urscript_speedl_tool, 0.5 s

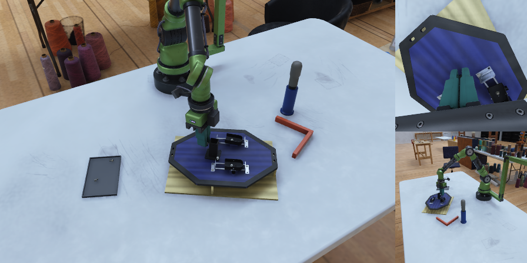R 11 683 696, 5 100 -2, 50 -1 86, 6. Camera 768, -1 68 73, 100 1 0

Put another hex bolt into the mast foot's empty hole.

speedl(in_tool([-0.001, 0.001, 0.013, 0.00, 0.00, 0.00]), a=5)
rq_move(255)
